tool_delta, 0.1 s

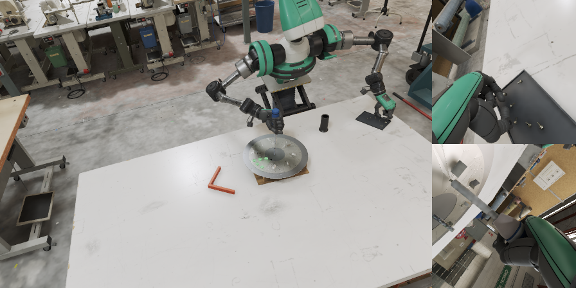R 180 883 1054, 18 7 -98, 97 14 18, 0, tips 35 64 103, 20 37 69, 5 36 69, -9 32 65, -21 30 63. L 759 1052 1282, -1 100 0, -56 -1 83, 2, tips 18 -35 106, 19 -60 108, 6 -43 74, -10 -40 66, -21 -39 60. Base. Camera 1064, -8 66 75, 99 13 0

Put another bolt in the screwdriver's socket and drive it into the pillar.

R501500499500501500500t499502499i500507489m499508490r499509488l500509485 L500500500500500500499t500501500i500500500m500500499r500500500l500500500
